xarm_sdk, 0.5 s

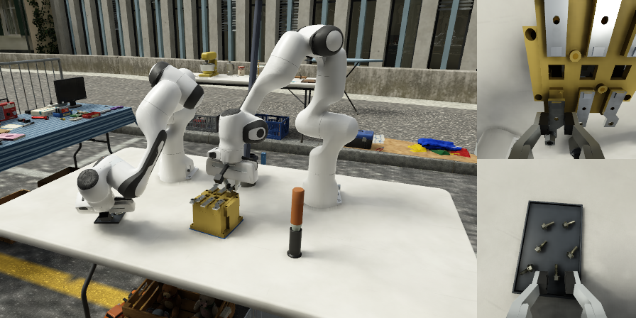R 513 -366 34, -57 -28 -77, -45 89 0, 20. L 350 72 147, 0 0 -100, -10 -100 0, 17. Camera 1435 523 689, -87 -34 -35, -36 93 0
right.set_servo_cartesian([513.2, -365.8, 34.4, -179.9, -39.2, -153.5])
right.set_gripper_position(214)
left.set_servo_cartesian([350.4, 71.9, 146.7, 179.9, -0.1, -5.7])
left.set_gripper_position(184)

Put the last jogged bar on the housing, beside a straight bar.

right.set_servo_cartesian([513.2, -365.9, 34.4, -179.9, -39.2, -153.5])
left.set_servo_cartesian([350.4, 72.0, 137.6, 179.7, 0.1, -5.6])
left.set_gripper_position(80)
